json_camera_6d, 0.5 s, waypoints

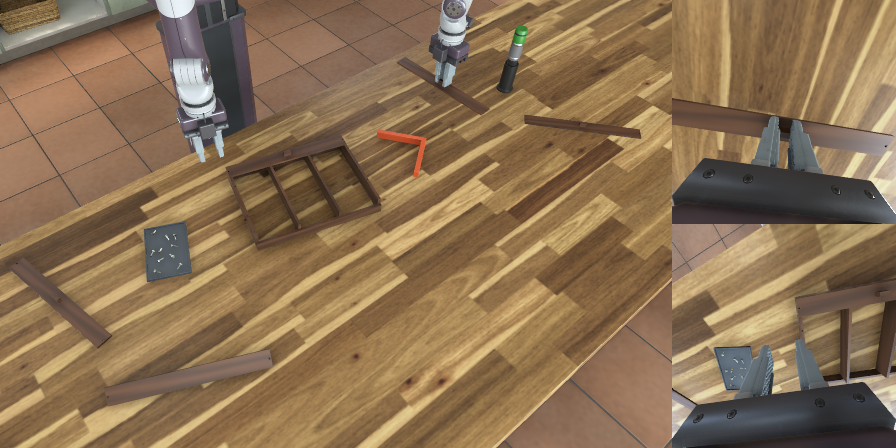R -282 -162 1252, -1 63 78, 92 -31 25, 32. L 296 -399 1536, 0 64 77, 66 58 -48, 17. Base. Camera 1022, 1 -63 -77
{"right": {"position": [-0.282, -0.162, 1.252], "rotation": [-0.397, -0.713, 0.578, 0.918, -0.305, 0.254], "gripper": 0.032}, "left": {"position": [0.296, -0.399, 1.536], "rotation": [0.748, -0.511, 0.424, 0.664, 0.576, -0.476], "gripper": 0.017}, "base": [0.000, 0.000, 0.000]}

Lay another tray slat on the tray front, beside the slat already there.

{"right": {"position": [-0.282, -0.161, 1.252], "rotation": [-0.397, -0.714, 0.577, 0.918, -0.306, 0.253], "gripper": 0.032}, "left": {"position": [0.136, -0.313, 1.449], "rotation": [0.331, -0.729, 0.599, 0.944, 0.262, -0.202], "gripper": 0.000}, "base": [0.000, 0.000, 0.000]}
